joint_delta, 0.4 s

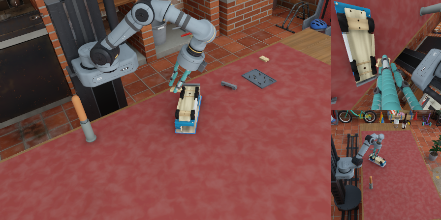R joints -8 -38 43 77 -34 107 8, 422 241 134, -33 -34 -88, 12 -94 31, 31. Torso joints 677. Base. Camera 1424 -241 906, -72 30 -63, 47 87 -13

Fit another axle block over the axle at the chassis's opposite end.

R312661646266361730241491 B500500500
